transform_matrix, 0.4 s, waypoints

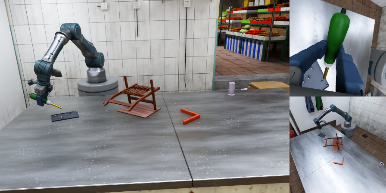R 579 -236 80, -41 -29 -87, -91 26 34, 25. Base. Camera 1924 324 534, -95 3 -32, 5 100 -3
matrix: -0.123 -0.906 -0.406 0.579 -0.923 0.255 -0.289 -0.236 0.366 0.339 -0.867 0.080; gripper: 0.025
base: 0.000 0.000 0.000

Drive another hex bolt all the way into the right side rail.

matrix: -0.168 -0.889 -0.427 0.575 -0.914 0.303 -0.271 -0.226 0.370 0.345 -0.863 0.066; gripper: 0.000
